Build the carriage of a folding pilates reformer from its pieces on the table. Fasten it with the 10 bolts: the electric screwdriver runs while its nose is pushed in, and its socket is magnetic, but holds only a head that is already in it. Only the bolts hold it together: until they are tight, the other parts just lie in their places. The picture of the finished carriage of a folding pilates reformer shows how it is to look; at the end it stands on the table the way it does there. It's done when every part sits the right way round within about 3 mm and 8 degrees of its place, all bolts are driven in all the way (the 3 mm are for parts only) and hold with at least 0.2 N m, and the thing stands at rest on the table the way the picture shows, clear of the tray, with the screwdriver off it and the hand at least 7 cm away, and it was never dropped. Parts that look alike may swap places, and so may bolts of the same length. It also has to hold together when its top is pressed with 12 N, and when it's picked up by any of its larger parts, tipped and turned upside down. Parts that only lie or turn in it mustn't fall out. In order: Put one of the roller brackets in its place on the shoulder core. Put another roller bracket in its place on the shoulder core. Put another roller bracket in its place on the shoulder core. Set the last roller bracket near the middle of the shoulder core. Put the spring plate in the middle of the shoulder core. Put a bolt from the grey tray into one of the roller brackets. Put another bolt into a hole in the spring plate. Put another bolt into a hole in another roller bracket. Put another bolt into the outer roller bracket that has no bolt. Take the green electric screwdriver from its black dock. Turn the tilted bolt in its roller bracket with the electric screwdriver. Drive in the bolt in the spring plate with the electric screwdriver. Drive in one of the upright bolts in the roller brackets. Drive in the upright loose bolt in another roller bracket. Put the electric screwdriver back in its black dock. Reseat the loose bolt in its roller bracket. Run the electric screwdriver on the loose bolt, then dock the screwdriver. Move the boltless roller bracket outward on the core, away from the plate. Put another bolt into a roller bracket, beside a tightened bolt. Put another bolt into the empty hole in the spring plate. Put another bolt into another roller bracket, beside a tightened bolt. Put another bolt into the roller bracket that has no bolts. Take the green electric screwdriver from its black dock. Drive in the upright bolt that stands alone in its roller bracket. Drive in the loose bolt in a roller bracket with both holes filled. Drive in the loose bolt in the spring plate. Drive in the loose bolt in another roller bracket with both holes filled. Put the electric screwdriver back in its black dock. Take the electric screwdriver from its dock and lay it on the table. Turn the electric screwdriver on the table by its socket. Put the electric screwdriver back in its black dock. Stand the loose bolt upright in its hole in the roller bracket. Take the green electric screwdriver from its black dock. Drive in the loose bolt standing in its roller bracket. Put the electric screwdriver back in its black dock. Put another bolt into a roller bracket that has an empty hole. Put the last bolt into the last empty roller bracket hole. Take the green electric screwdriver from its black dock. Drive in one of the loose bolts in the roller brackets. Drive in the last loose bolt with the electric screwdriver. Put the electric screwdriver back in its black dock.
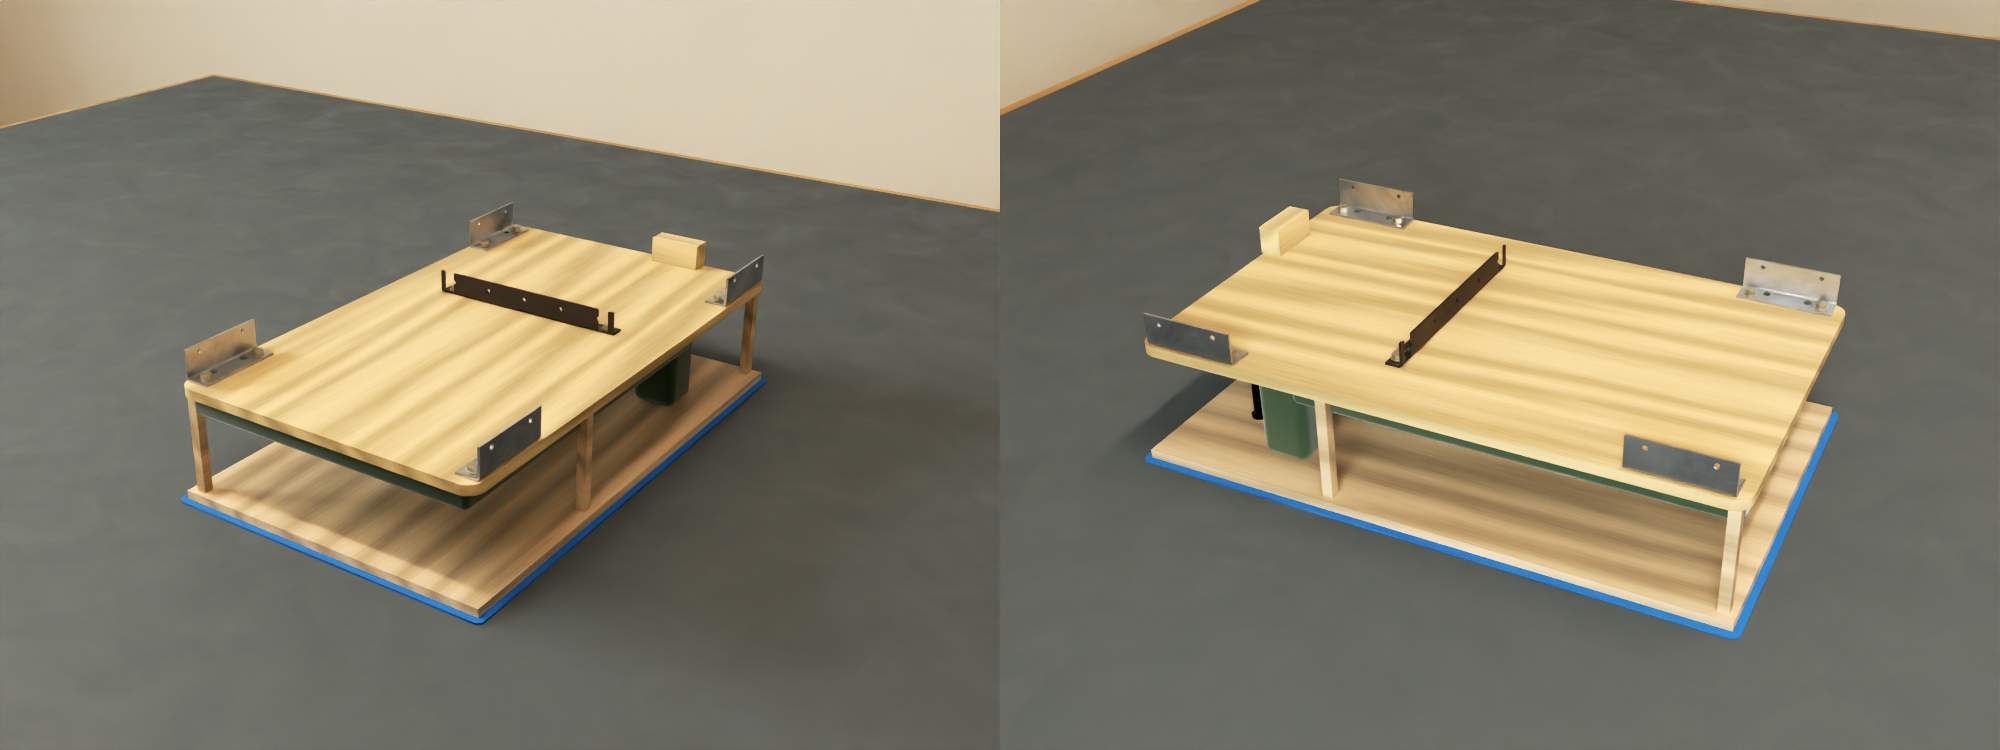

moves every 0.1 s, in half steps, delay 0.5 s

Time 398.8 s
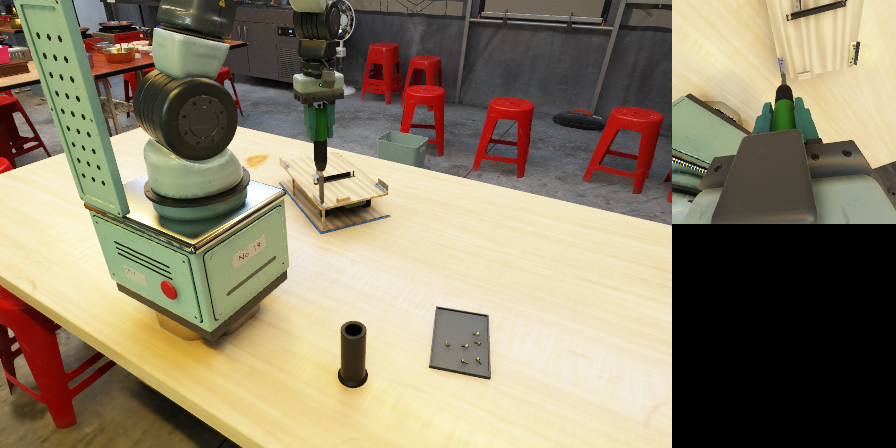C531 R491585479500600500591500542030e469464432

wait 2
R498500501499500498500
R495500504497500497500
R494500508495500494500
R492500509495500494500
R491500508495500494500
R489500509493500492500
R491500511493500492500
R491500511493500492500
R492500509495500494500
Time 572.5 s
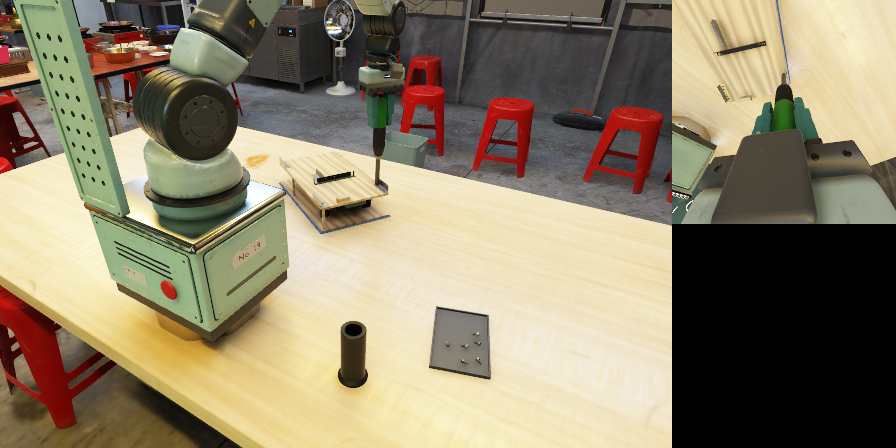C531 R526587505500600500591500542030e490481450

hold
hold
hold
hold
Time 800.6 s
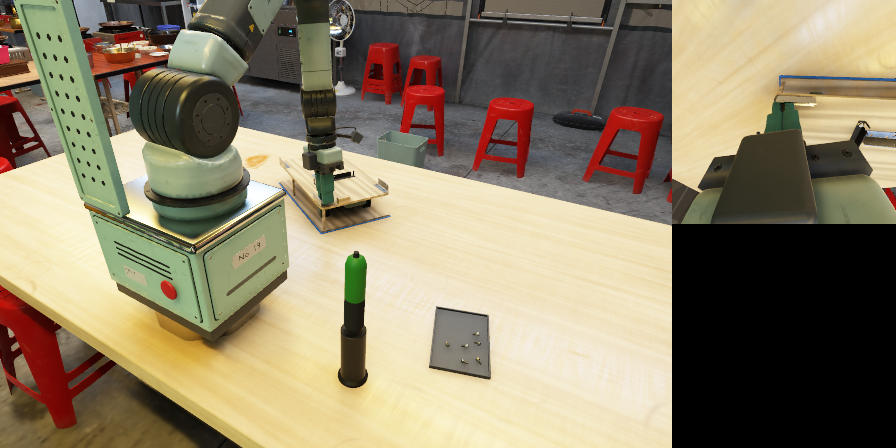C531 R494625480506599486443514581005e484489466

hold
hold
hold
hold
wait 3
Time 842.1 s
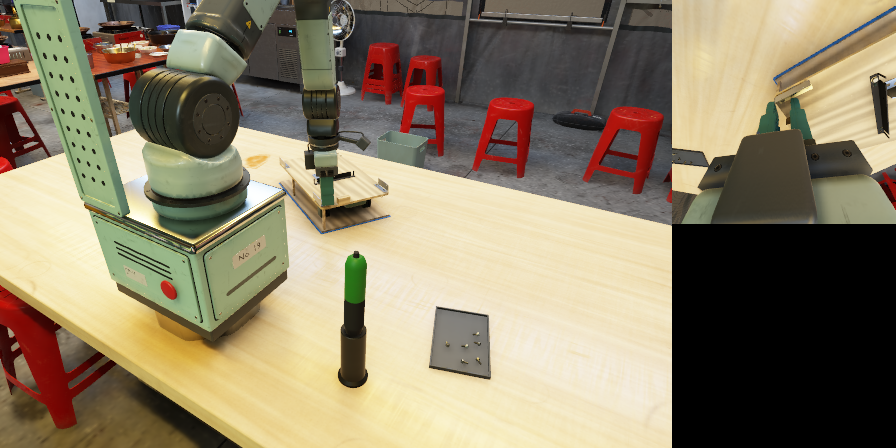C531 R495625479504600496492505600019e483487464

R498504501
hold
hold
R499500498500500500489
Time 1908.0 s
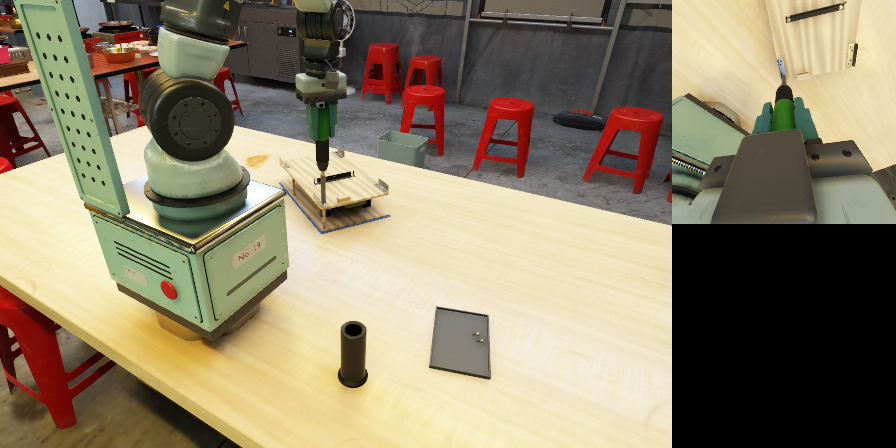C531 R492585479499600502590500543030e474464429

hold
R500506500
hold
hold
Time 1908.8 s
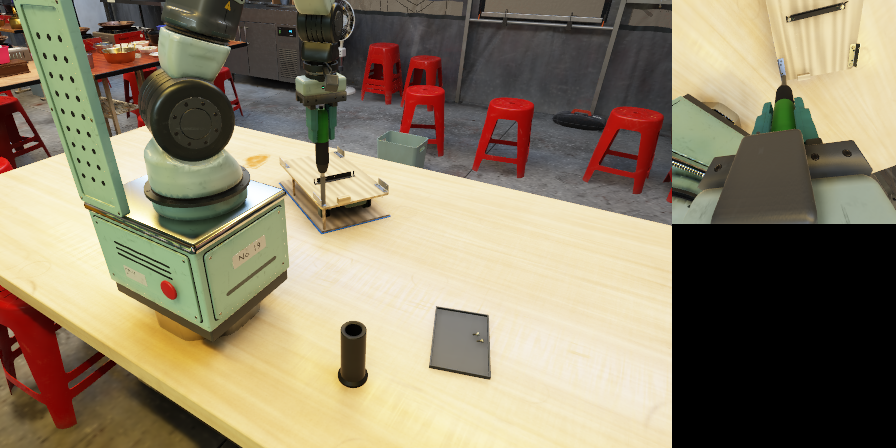C531 R492586479499600502591500543030e475464429

hold
hold
hold
Re494500508
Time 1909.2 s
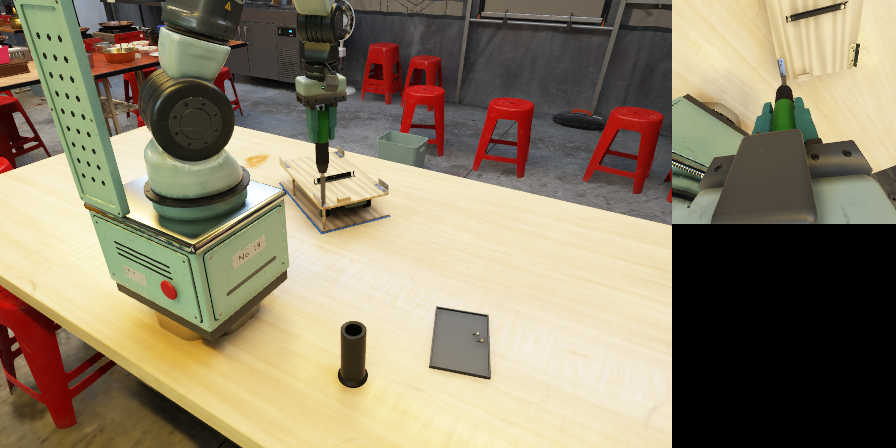C531 R492586479499600502591500543030e475464429

hold
hold
R500506500
hold
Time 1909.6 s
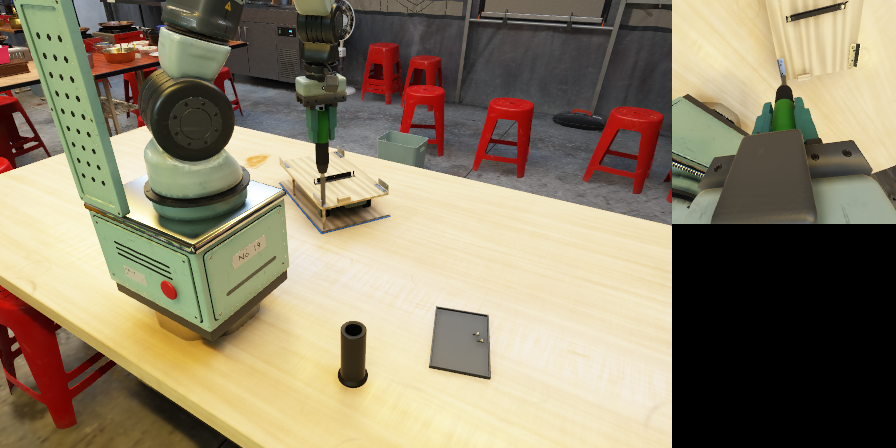C531 R492586479499600502591500543030e475464429

hold
hold
R500506500
hold
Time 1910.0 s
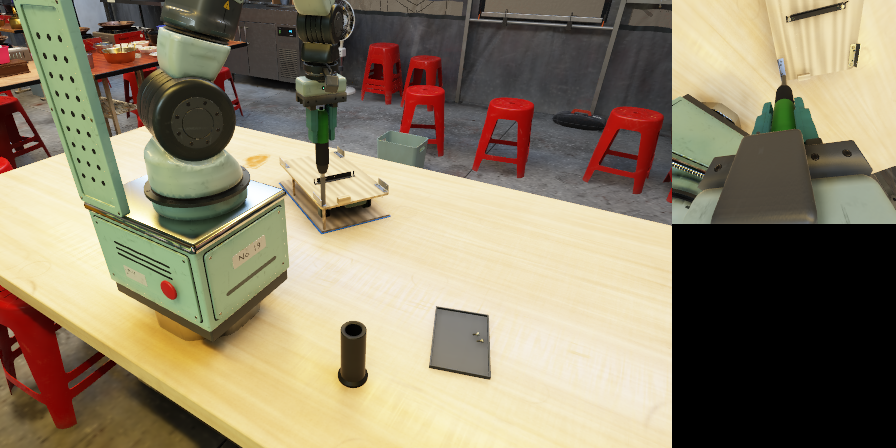C531 R492586479499600502591500542030e474464430

hold
hold
R500506500
hold
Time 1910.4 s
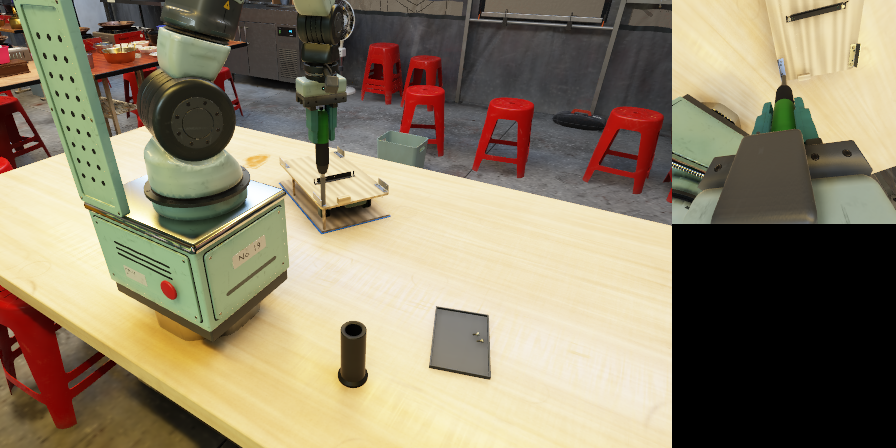C531 R492586479498600502591500542030e474464430

hold
R500506500
hold
hold
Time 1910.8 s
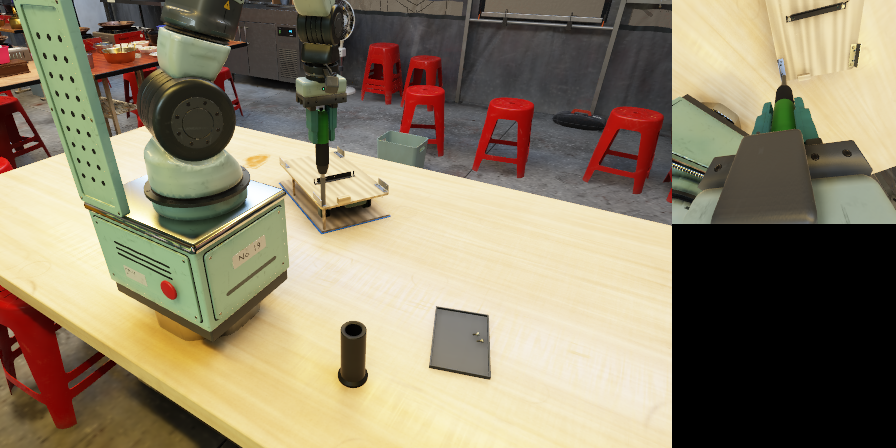C531 R492587479498600502591500542030e474464430

R500506500
hold
hold
R500506500
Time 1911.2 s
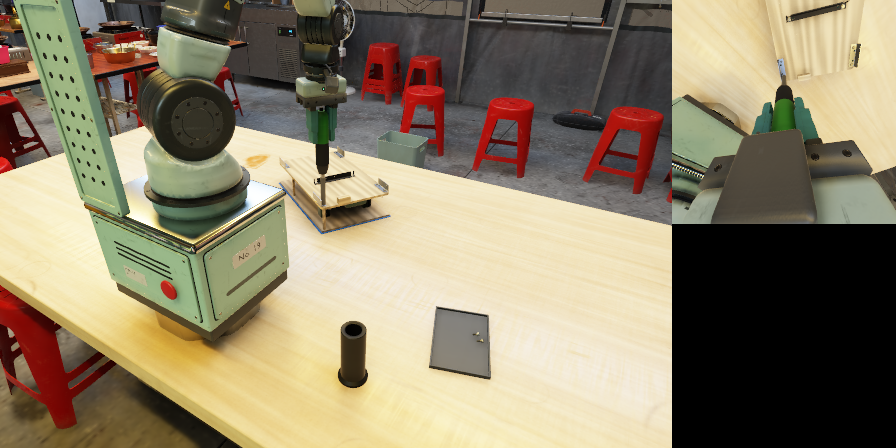C531 R492587479498600502591500542030e474465430

hold
hold
hold
hold
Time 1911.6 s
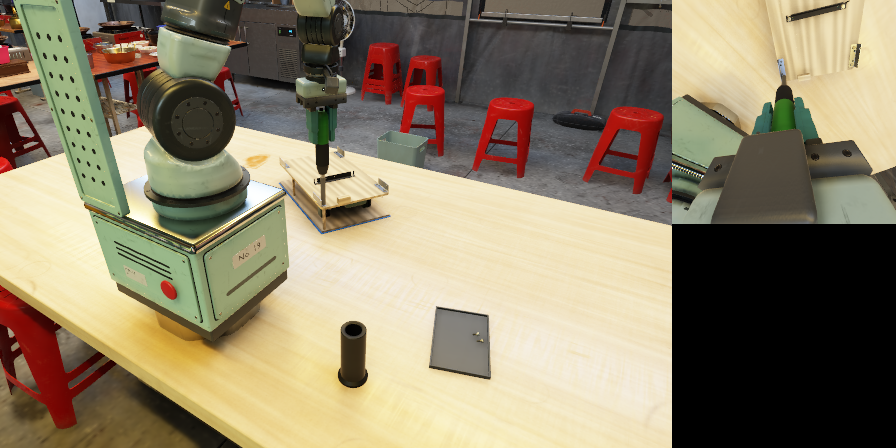C531 R492587479498600502591500543030e474465430

Re494500508
hold
hold
hold
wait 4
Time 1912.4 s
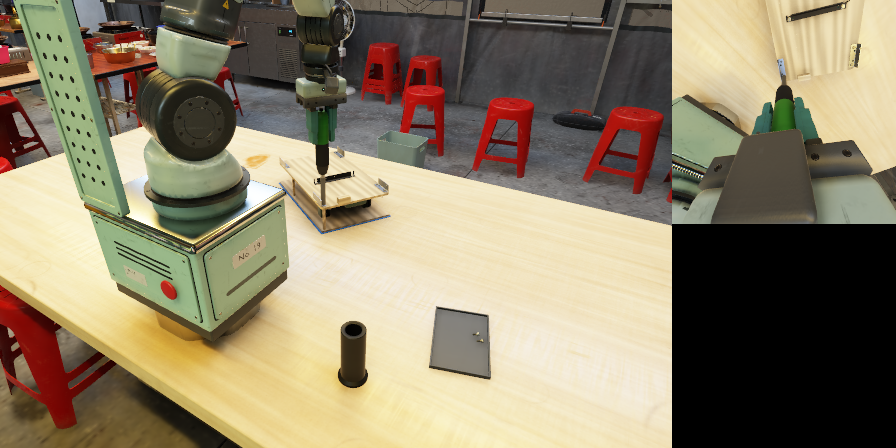C531 R492587479498600502591500543030e473464431

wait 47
R500504500
R500502500
R498500501
R498496501
R498490501
R498482501
R500470500
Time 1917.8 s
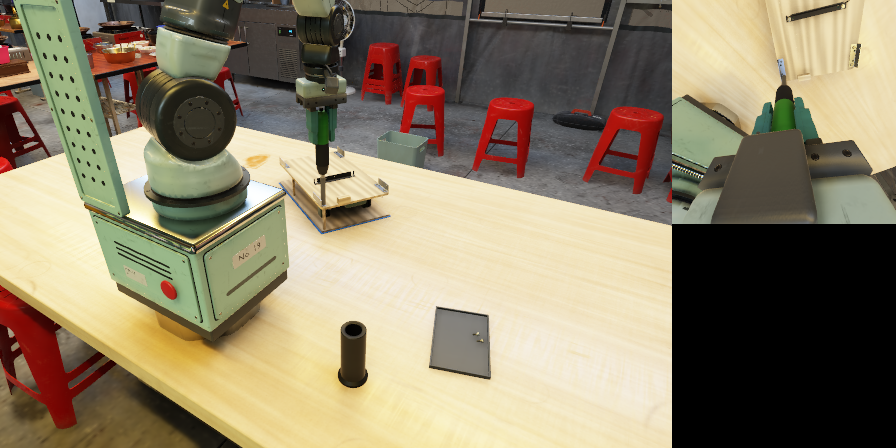C531 R492587479499600502591500542030e473464431

R503462497501502502500
R514462488500506500500
R526462478500510500500
R540470460499516498500
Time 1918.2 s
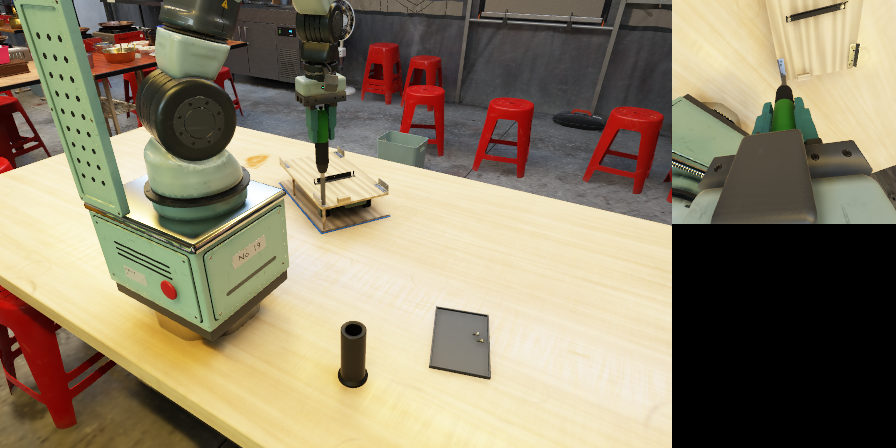C531 R492585479499600502591500542030e471464430

R553482445499520498500
R560492432497524500500
R562496422497526500500
R558498415497528500500
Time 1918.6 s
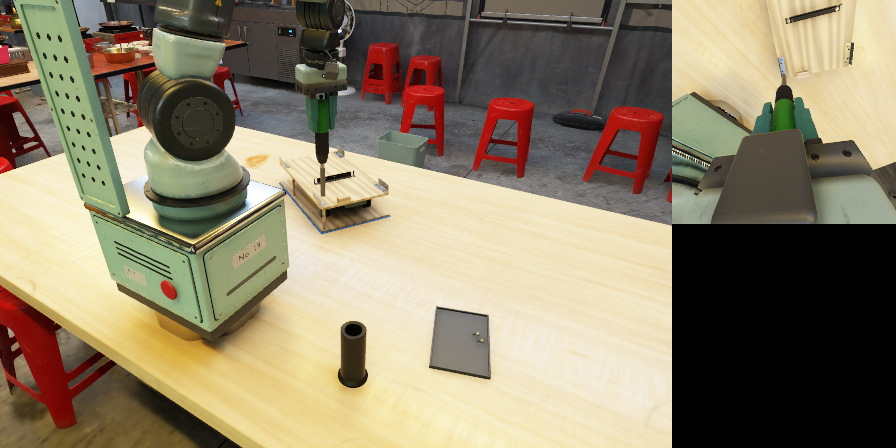C531 R494578478499600503592500540030e467461425

R556498409500530500500
R549494407500530500500
R542492408497528500500
R533494407497528500500
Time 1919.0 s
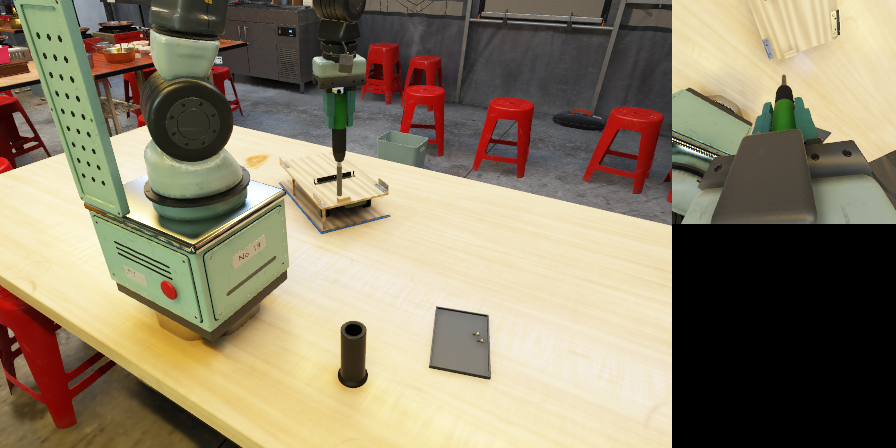C531 R505575466499600502597500526030e466460420

R525498407499528498500
R518500402500530500500
R517498400498530501500
R510498399498530501500
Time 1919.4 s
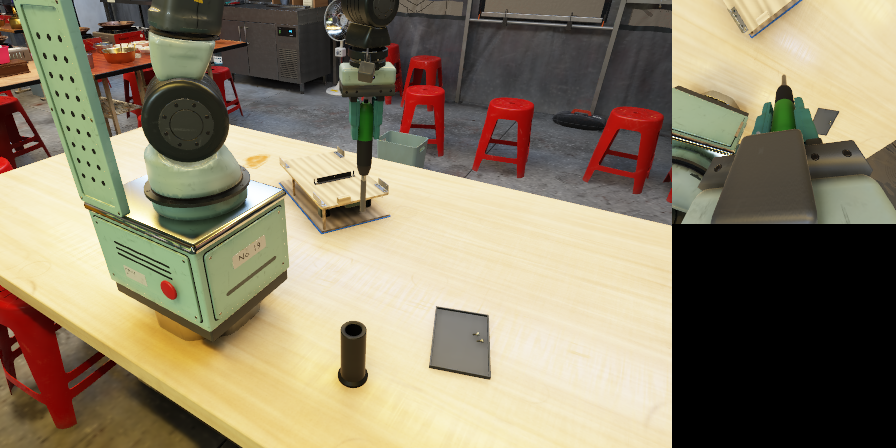C531 R516574447499600502600501505030e466459415

R504496398499530498500
R494494399499530498500
R488490401500532500500
R481492402500534500500
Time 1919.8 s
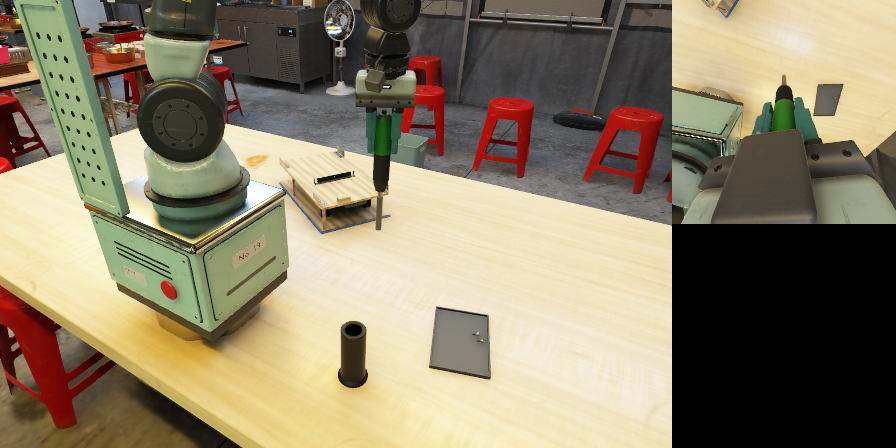C531 R521574427499600502599501484030e465459410

R474496406500532500500
R468498409500532500500
R465496408502532499500
R463496418500530497500
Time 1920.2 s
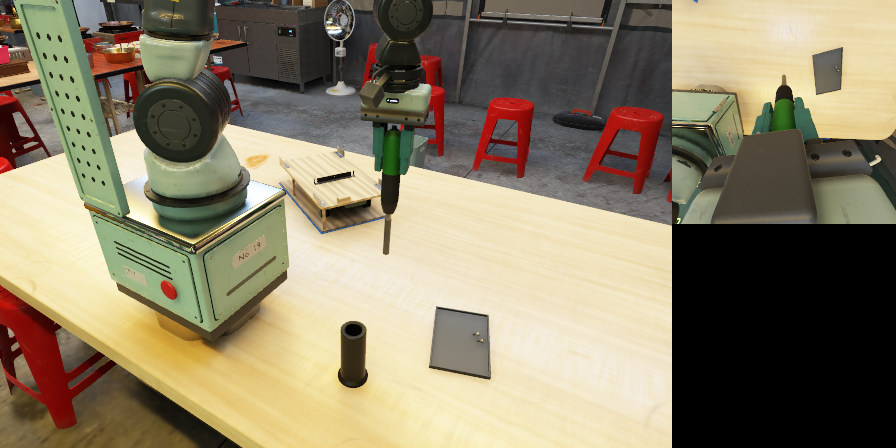C531 R522574406500600501593500463030e462458406

R458498428499528498500
R461504441500522500500
R470508457500516500500
R481508472500512500500
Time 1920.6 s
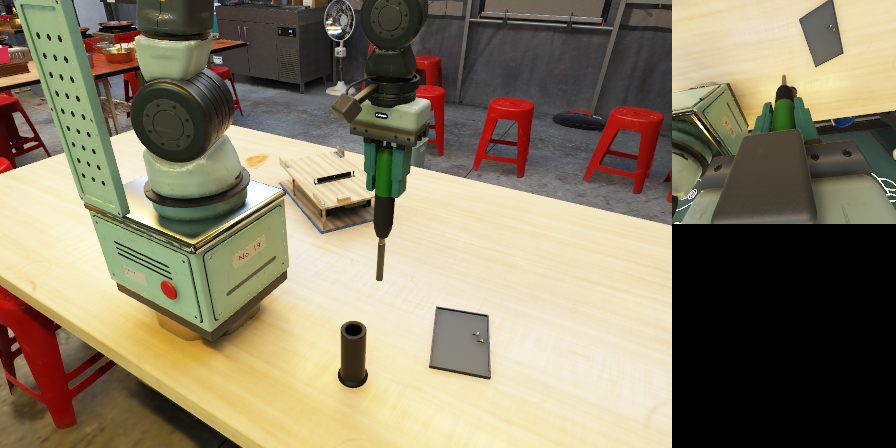C531 R516573386501600502581501442030e459458403

R488506484
R496504493
R499502498
hold
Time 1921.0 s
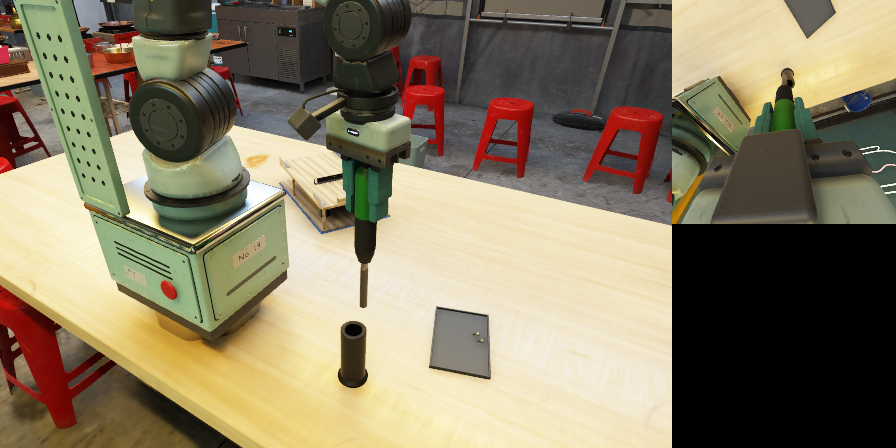C531 R508573372502600503569500428030e457458401

hold
R500498500
hold
hold
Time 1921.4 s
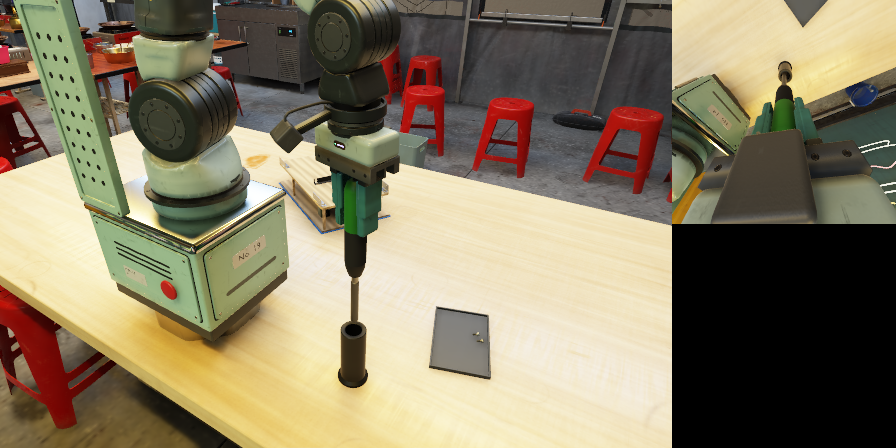C531 R506575369502600502566500425030e458458400

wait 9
R499504498
R500510497
R500518497
R502526496
R502534496
R502542496
R502552499
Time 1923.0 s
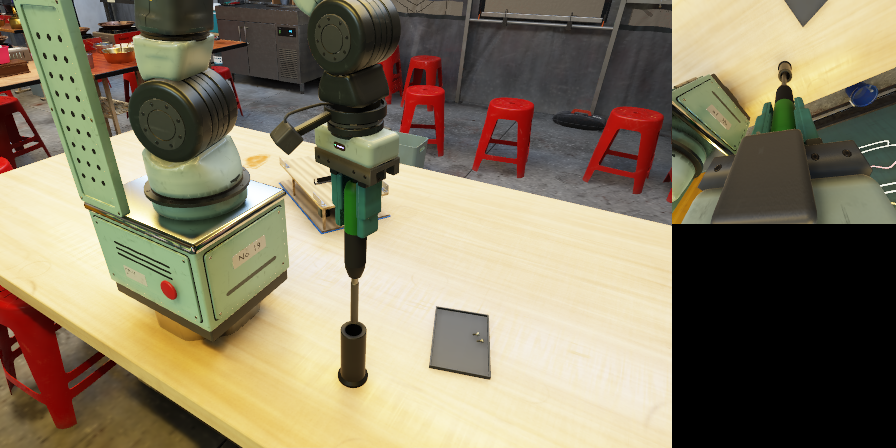C531 R506576369502600502566500425030e459458400

R500558500
R497562500e554522461
R497556497
R496546498
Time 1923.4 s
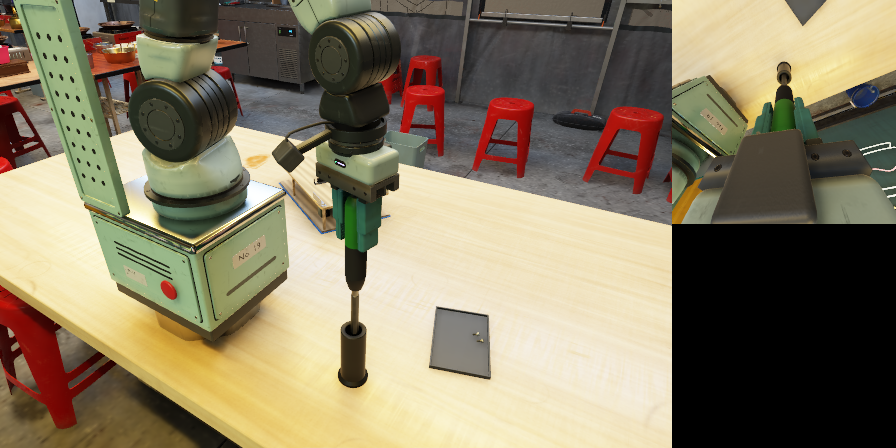C531 R506582368503600502566500425030e466460397

R499534498
R500520500
R500512500
R500506500
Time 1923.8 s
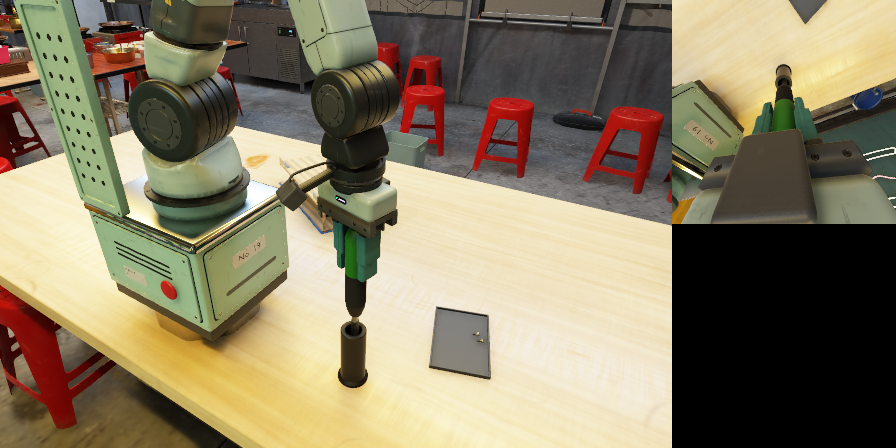C531 R506595368502600502566500425030e477464390

R502502499
hold
R502500499
hold
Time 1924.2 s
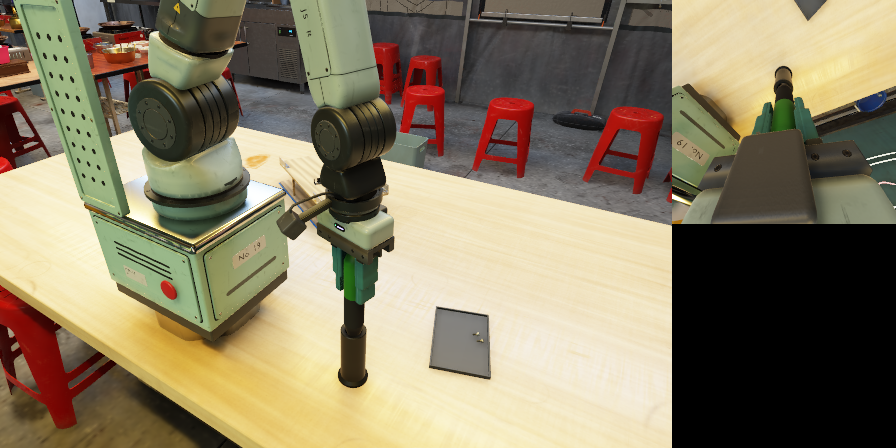C531 R506601367502600502566500425030e482467386

hold
hold
hold
R502502499499500498514
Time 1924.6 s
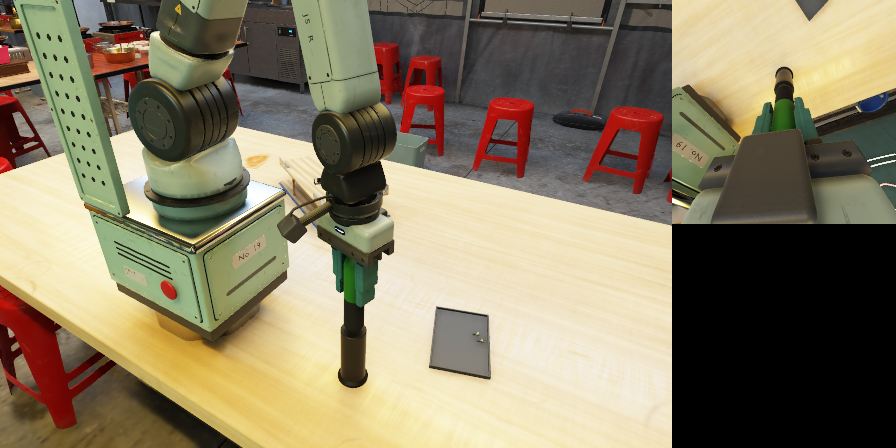C531 R506602368502600503566501425030e482467386

R502502499499500498512
hold
hold
R500500500500500500511
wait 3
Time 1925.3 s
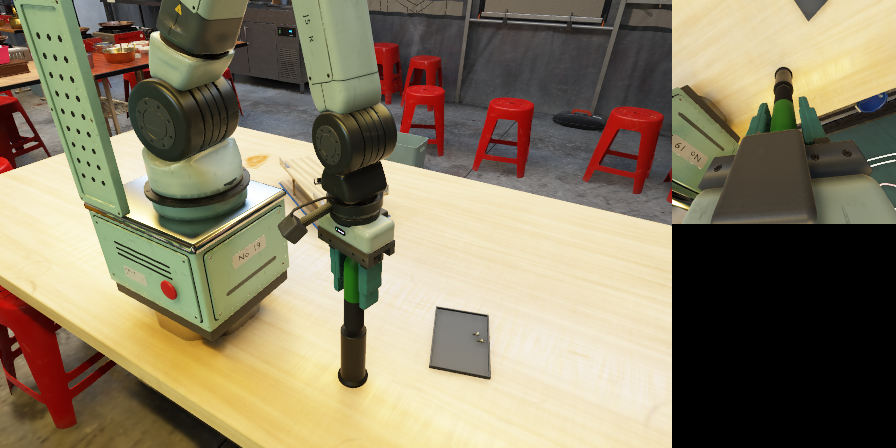C531 R506602367503600502566500425044e482467386

R500498500500500500506
R498488501
R498474501
R498452501
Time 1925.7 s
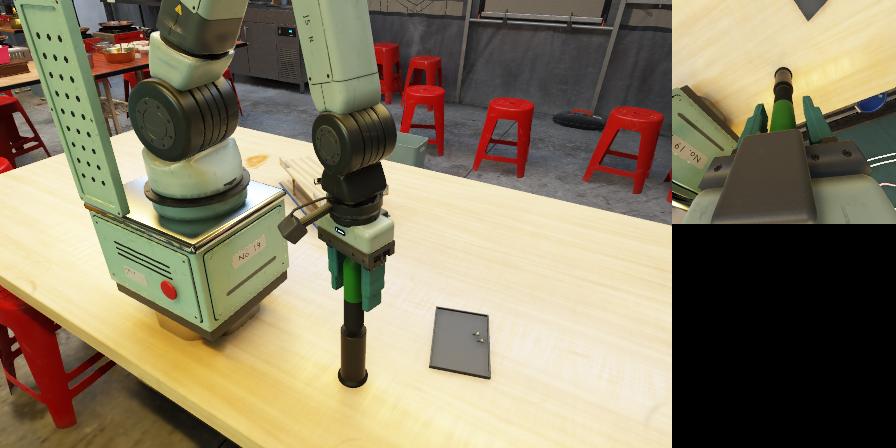C531 R506602367503600502566500425054e482467386

R498434501
R499426498
R499430498
R500446497
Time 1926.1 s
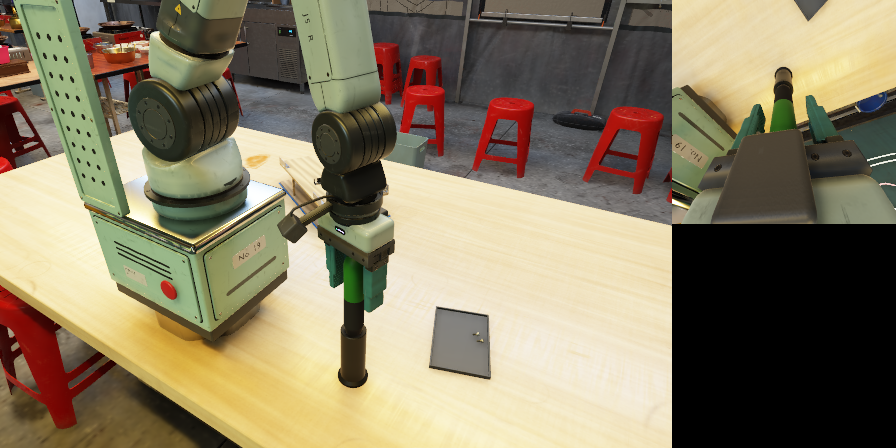C531 R506601368503600502566500425060e480466388

R502464499
R500482500
hold
hold
